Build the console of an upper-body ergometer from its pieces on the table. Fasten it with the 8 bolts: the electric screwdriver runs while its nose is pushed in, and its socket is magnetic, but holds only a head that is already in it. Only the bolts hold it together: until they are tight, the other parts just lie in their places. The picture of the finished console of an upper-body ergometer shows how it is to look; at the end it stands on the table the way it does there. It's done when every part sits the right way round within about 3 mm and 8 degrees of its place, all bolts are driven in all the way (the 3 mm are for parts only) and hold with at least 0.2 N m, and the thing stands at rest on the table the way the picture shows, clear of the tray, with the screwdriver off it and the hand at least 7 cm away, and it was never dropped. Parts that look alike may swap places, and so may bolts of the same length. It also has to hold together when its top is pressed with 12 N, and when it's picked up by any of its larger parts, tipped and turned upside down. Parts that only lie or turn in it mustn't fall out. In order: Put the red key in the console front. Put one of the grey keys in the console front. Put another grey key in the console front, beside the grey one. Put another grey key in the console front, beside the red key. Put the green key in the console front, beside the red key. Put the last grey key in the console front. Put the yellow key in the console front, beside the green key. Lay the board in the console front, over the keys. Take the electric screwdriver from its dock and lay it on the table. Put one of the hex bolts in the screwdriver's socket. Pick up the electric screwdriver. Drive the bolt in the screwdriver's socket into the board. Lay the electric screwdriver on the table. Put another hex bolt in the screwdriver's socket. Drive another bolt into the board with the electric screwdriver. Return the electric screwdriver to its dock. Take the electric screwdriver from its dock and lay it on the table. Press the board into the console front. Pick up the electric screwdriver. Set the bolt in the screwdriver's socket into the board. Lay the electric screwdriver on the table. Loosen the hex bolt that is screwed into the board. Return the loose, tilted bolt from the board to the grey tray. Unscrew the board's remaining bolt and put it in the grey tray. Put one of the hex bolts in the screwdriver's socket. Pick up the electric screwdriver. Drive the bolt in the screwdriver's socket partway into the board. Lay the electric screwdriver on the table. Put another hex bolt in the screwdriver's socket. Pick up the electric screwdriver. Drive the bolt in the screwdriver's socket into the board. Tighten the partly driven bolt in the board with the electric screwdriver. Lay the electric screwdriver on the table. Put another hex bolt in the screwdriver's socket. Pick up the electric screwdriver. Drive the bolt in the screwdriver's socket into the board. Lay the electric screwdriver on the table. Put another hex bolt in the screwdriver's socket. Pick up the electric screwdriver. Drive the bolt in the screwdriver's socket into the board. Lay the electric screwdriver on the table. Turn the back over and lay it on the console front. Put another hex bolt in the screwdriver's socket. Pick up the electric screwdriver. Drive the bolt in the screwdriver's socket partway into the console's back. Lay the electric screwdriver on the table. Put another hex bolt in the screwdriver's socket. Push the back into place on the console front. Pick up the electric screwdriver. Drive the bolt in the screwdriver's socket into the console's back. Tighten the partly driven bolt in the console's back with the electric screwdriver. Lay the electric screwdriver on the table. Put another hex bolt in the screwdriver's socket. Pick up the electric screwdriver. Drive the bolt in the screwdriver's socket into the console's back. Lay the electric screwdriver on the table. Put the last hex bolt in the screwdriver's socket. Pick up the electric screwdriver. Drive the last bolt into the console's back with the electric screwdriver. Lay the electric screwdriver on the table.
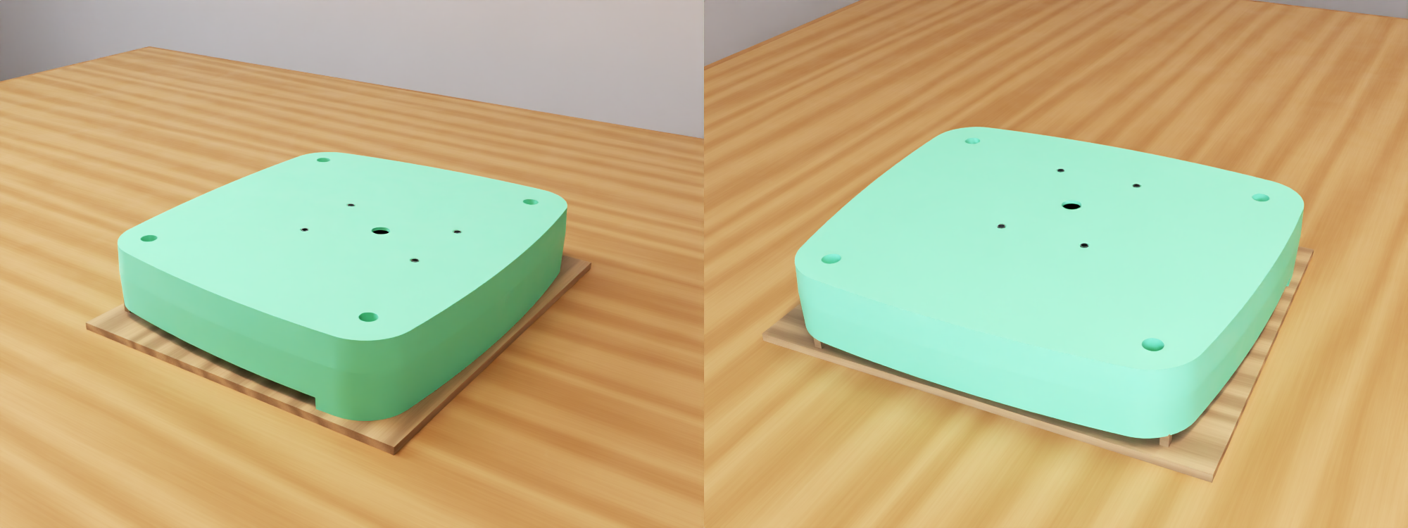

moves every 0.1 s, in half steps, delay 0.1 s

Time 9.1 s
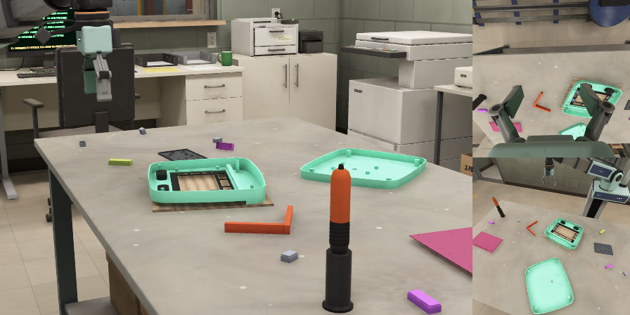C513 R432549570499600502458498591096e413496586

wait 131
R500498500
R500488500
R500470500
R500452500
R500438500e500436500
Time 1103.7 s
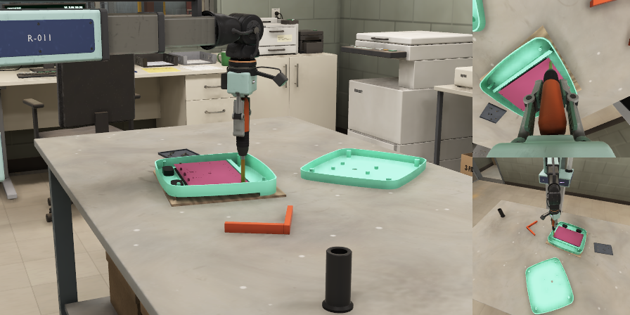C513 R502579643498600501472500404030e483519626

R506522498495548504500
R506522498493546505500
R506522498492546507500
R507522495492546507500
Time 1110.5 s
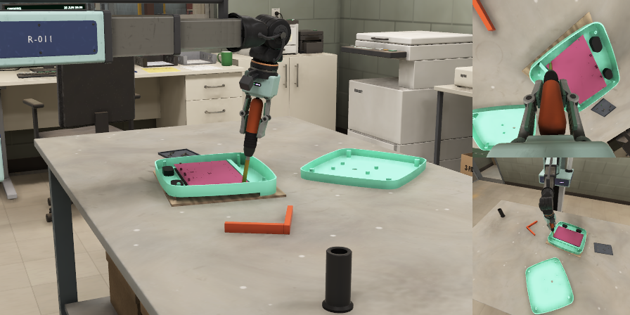C513 R508579641480598505408480534030e498521625

hold
hold
hold
hold
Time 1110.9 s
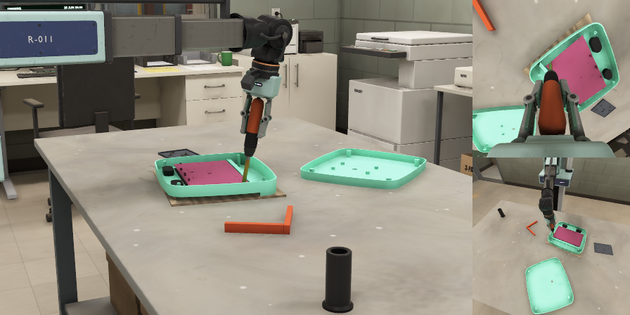C513 R508580641479598504408479534030e499521626

hold
hold
hold
hold
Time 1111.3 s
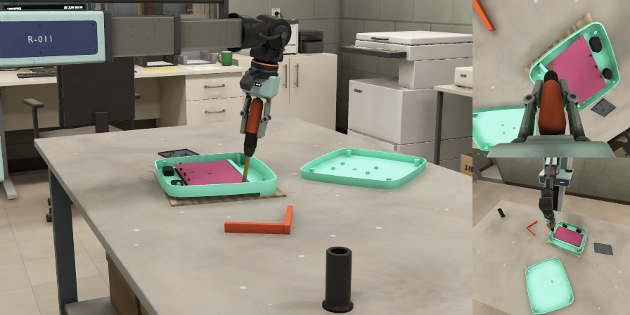C513 R508579641480598505408480534030e498521625

hold
hold
hold
hold
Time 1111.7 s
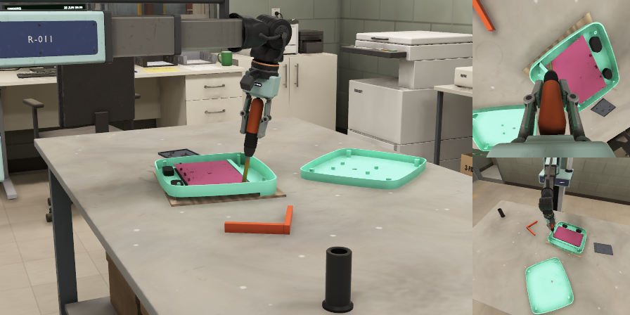C513 R508579640481598505408480534030e498521625

hold
hold
hold
hold
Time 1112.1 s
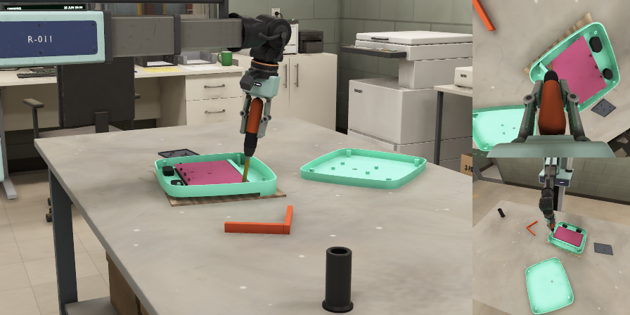C513 R508579641480598505408480534030e498521625

hold
hold
hold
hold
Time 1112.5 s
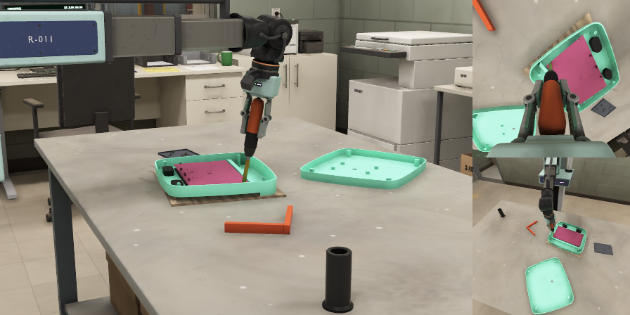C513 R508579640480598505408480534030e499521625

hold
hold
R511524500500500496500
R513524499
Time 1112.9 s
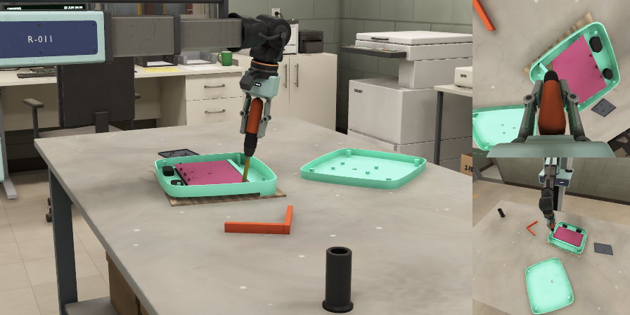C513 R508579640481598505408480534030e498521625

R515524500499500498500
R514524499
R514524499501502497500
R511524496503502497500
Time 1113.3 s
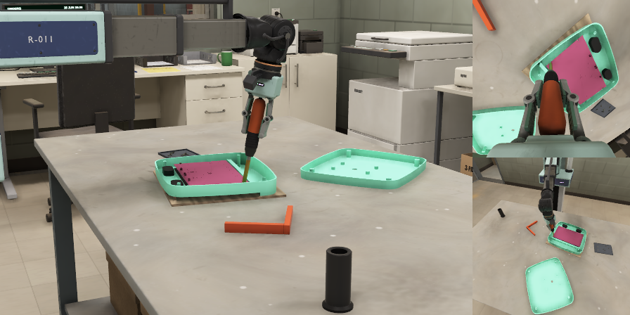C513 R509580641478597504408478534030e500521626

R514526497
R514524499502500499500
R516524498
R517524500501500502500
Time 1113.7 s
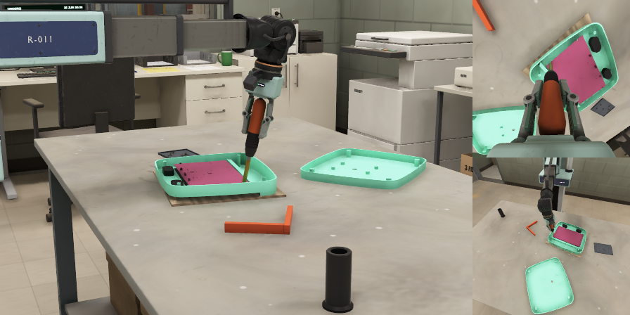C513 R509580640478597505409477534030e501521625

R516524498
R518524497501502502500
R518524497501502502500
R518524497501502502500
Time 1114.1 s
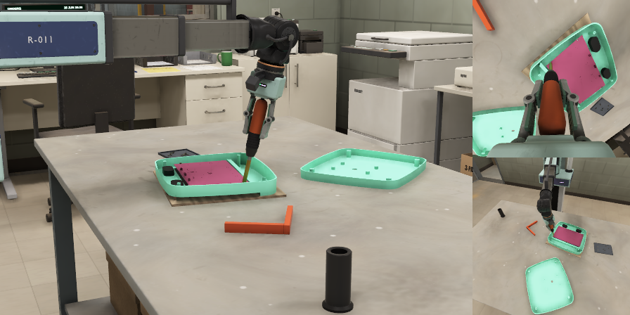C513 R509580640476597505409476534030e502522625

hold
hold
hold
hold
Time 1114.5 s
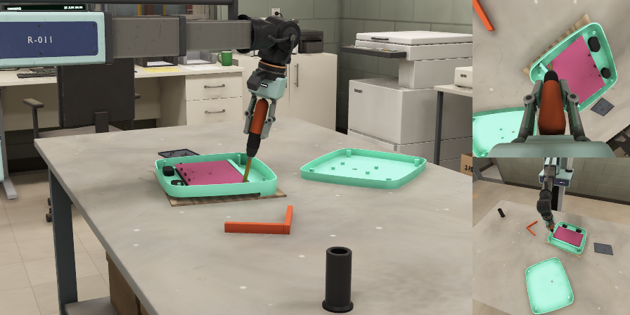C513 R510580640475597505409475534030e503522626

hold
hold
hold
R516522498503500501500
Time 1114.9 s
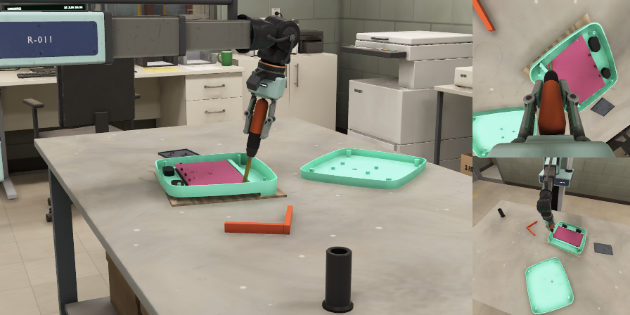C513 R510580640476597504409476534030e503522626

hold
R514522499
hold
hold
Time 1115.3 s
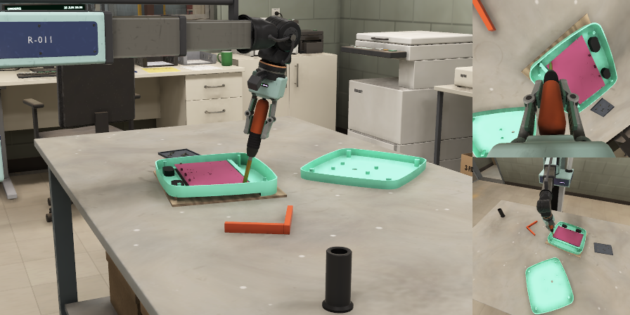C513 R510580640475597504409475534030e503522626

hold
hold
hold
hold
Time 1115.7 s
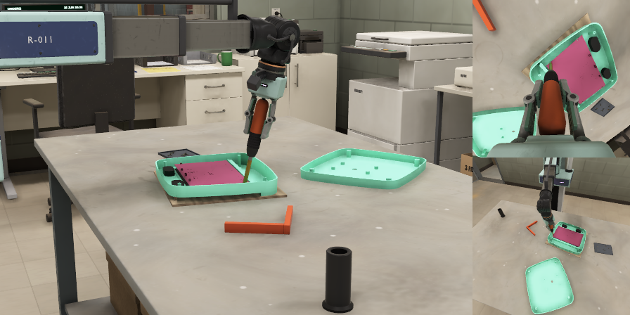C513 R510580640476597504409476534030e503522626

hold
hold
hold
hold
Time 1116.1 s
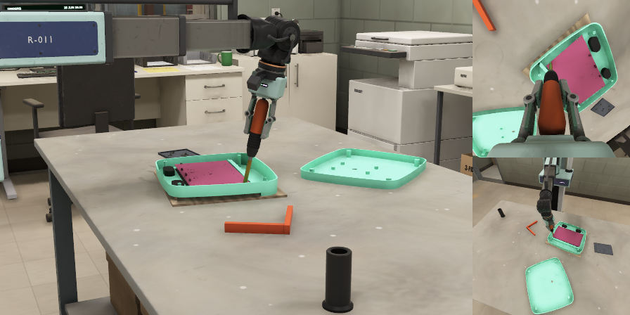C513 R510580640476597504409476534030e503522626

hold
hold
hold
hold
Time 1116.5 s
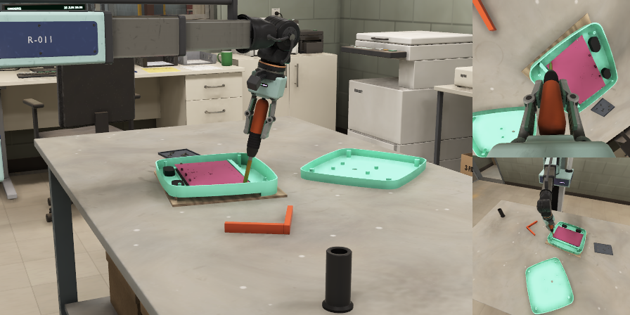C513 R510580640476597504409476534030e503522626

hold
hold
hold
hold
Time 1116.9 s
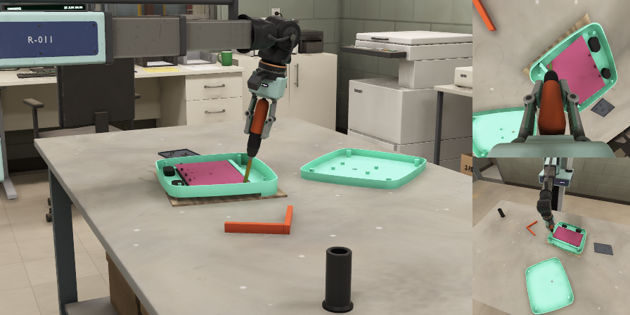C513 R510580640476597504409476534030e503522626

hold
hold
hold
hold
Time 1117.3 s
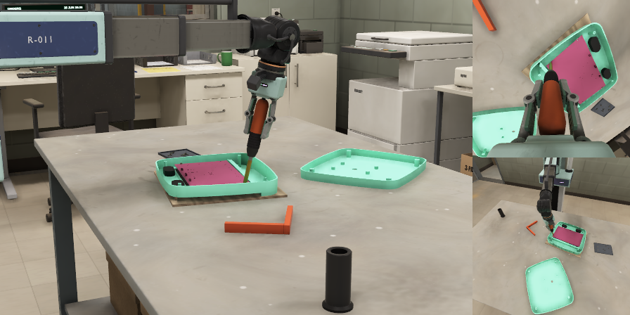C513 R510580640476597504409476534030e503522626

hold
hold
hold
hold
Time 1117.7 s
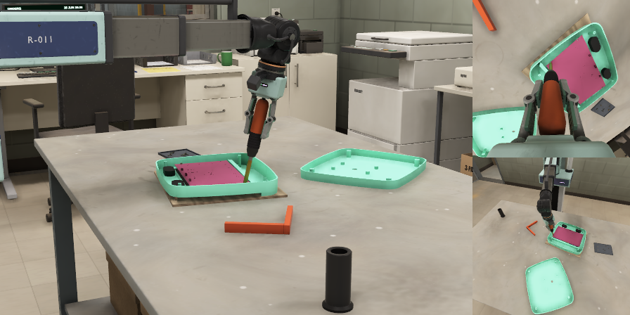C513 R510580640476597504409476534030e503522626

hold
hold
hold
hold
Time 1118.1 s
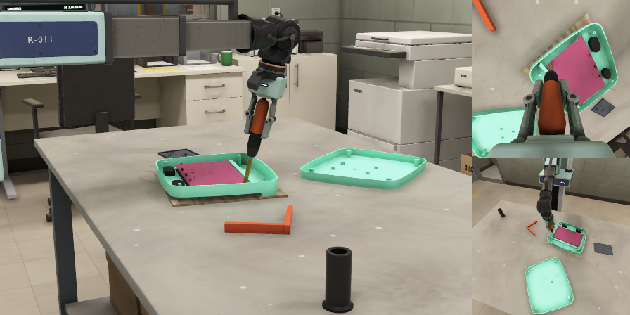C513 R510580640476597504409476534030e503522626

hold
hold
hold
hold
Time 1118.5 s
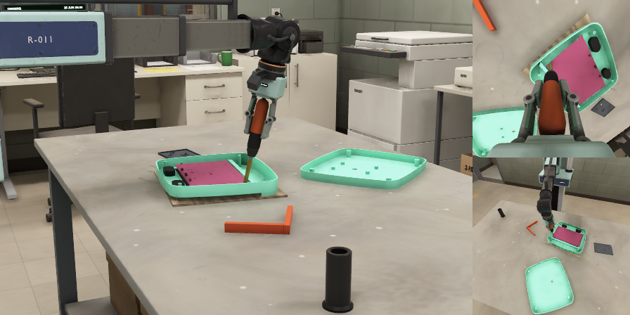C513 R510580640476597504409476534030e503522626

hold
hold
hold
hold
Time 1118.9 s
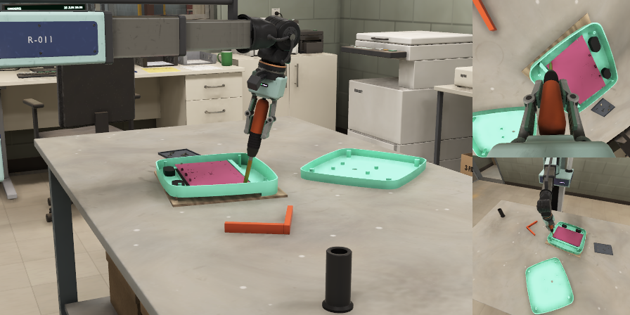C513 R510580640476597504409476534030e503522626

hold
hold
hold
hold
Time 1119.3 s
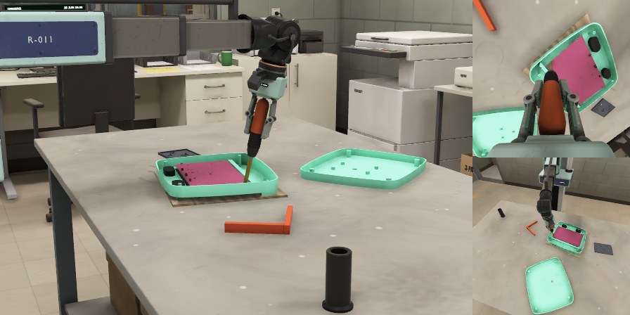C513 R510580640476597503409476534030e503522626

hold
hold
hold
hold
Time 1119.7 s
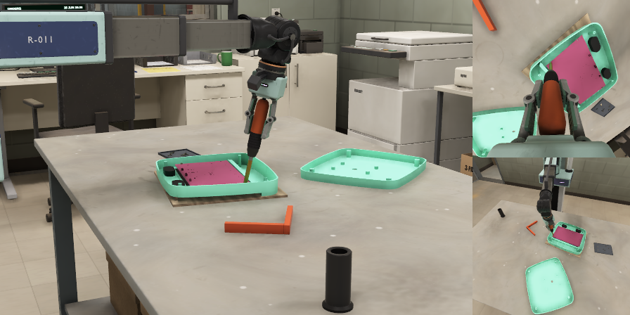C513 R510580640476597504409476534030e503522626

hold
hold
hold
hold
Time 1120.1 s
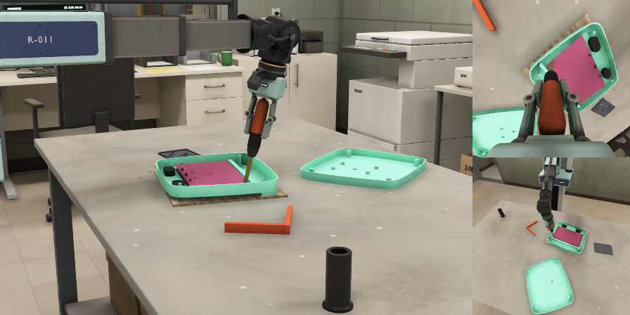C513 R510580640476597504409476534030e503522626

hold
hold
hold
hold
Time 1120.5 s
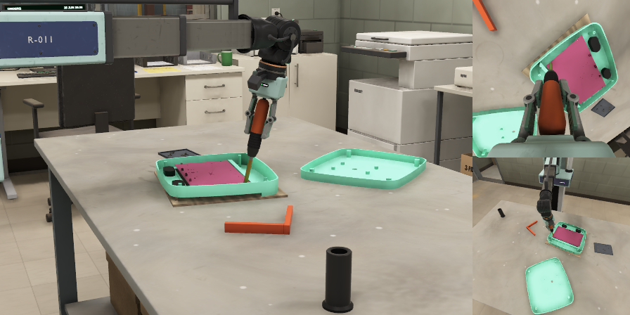C513 R510580640476597504409476534030e503522626

hold
hold
hold
hold
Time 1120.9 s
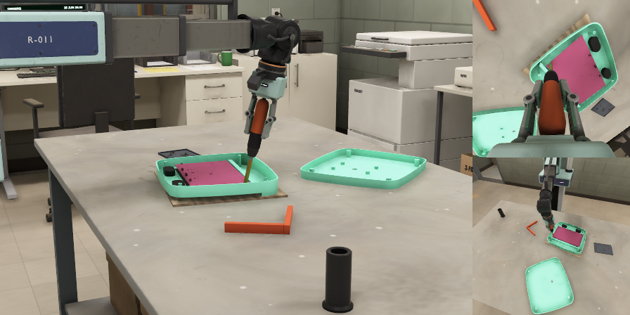C513 R510580640476597504409476534030e503522626

hold
hold
hold
hold
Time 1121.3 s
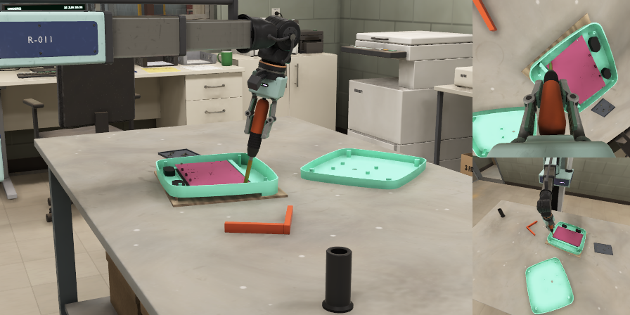C513 R510580640476597504409476534030e503522626

R513524499
R515526500504502505500
R517526500
R517524500505502507500
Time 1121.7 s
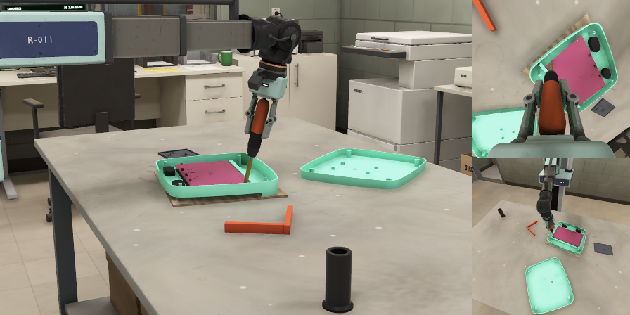C513 R510580640475597503409476534030e504522626

R517526500
R519526499504502509500
hold
R519526499504502509500
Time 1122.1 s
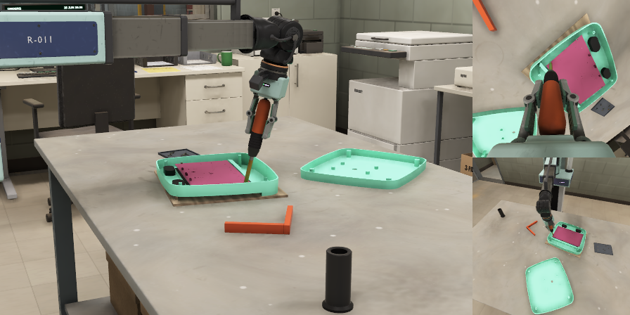C513 R511580640474597504409475534030e505522626

R519528499
R519526499506502509500
R519526499504502509500
R519528499504502509500
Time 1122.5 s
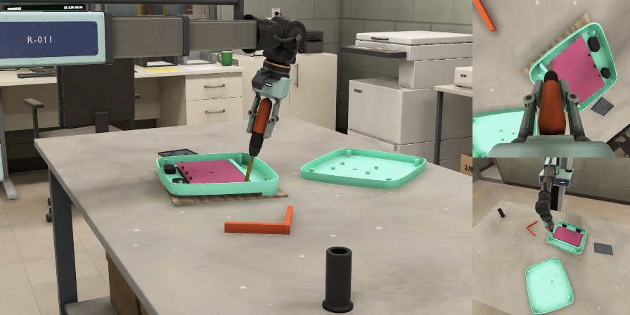C513 R512580640472596503410473534030e506522626

hold
R514526499
hold
hold
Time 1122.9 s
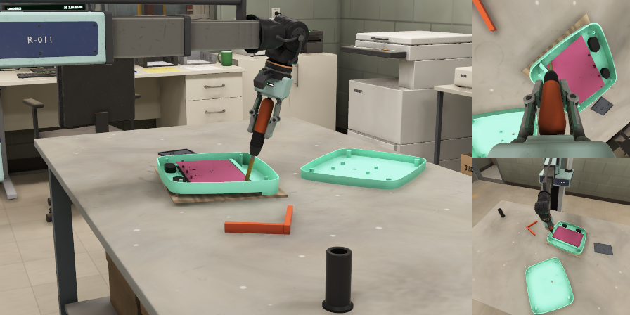C513 R512579641471596503410472534030e508522627

hold
R514524499
hold
hold
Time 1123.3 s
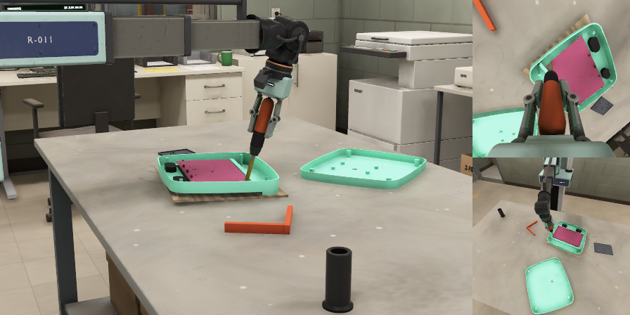C513 R512579641471596504410472534030e508522627

hold
R512526497
hold
hold
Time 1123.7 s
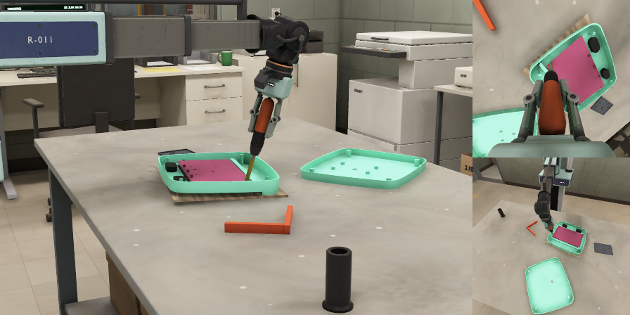C513 R512579641471596504410472534030e508522627

hold
R512524497503500507500
hold
hold
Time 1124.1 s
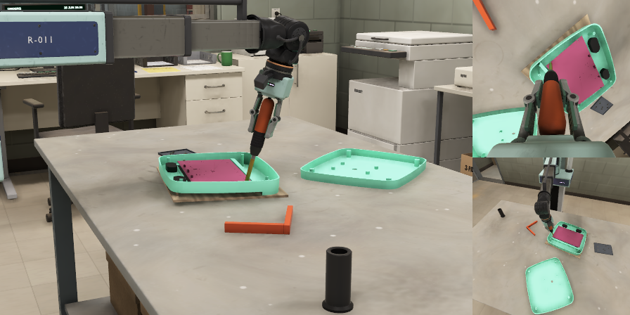C513 R512579641471596504410472534030e508522627

hold
hold
hold
hold
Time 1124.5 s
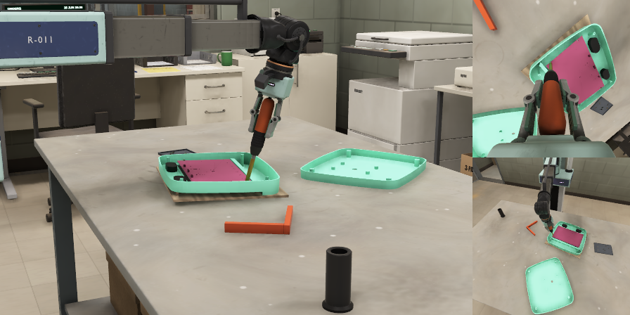C513 R513579641471596504410471534030e508522627

hold
hold
hold
hold
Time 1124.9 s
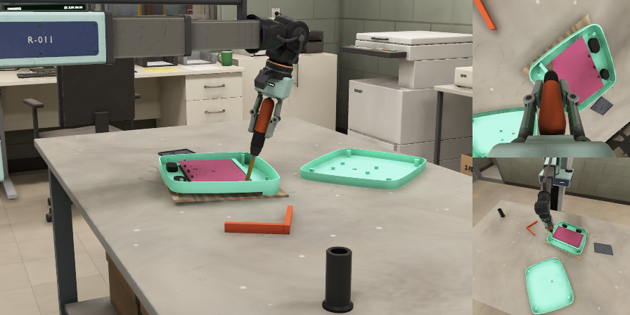C513 R512579641471596504410472534030e508522627

hold
hold
hold
hold
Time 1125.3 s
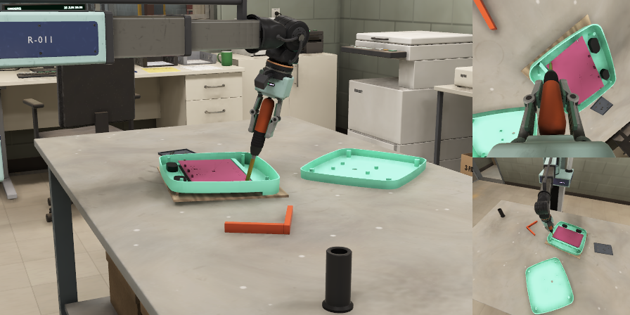C513 R512579641471596504410472534030e508522627

hold
hold
hold
hold
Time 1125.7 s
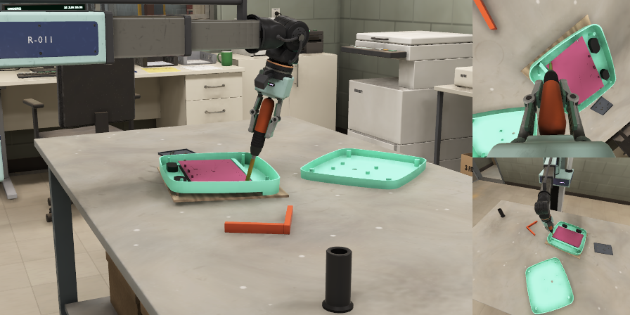C513 R513579641471596504410472534030e508522627

hold
hold
hold
hold
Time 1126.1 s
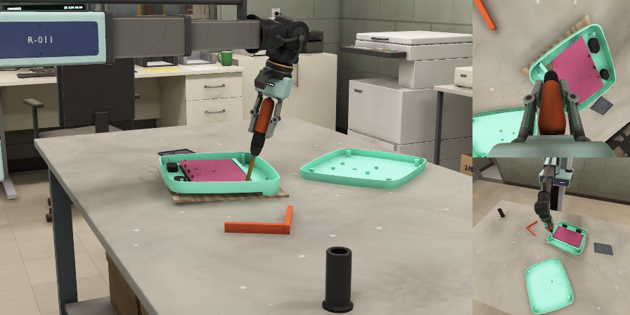C513 R513579641471596504410472534030e508522626

hold
hold
hold
hold
